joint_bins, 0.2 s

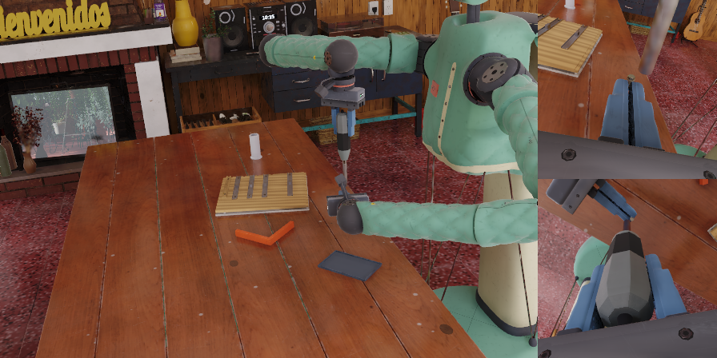R joints 97 10 -81 113 100 -97 59, 532 189 1101, 0 0 -100, 71 -71 0, 34. L joints 50 72 -72 122 -23 49 -98, 542 195 908, -17 -97 -15, -99 17 0, 2. Torso joints 629. Camera 1000 1741 1659, -14 -91 -39, -98 19 -8

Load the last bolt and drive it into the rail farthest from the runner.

128 128 128 128 127 128 127 0 128 128 128 128 128 128 128 1 128
